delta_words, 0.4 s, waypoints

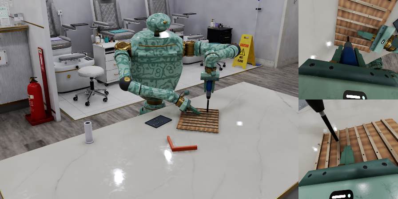R 308 784 1708, 86 48 -20, -22 -1 -98, 0. L 369 643 1729, 0 100 0, -97 0 22, 34. Base. Camera 816, 0 38 93, 100 0 0

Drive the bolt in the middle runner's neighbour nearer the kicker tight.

R left 1 down 10 near 1 tipaway 1 tipleft 1 L down 8 near 1 tipaway 0 close 34 B500500500
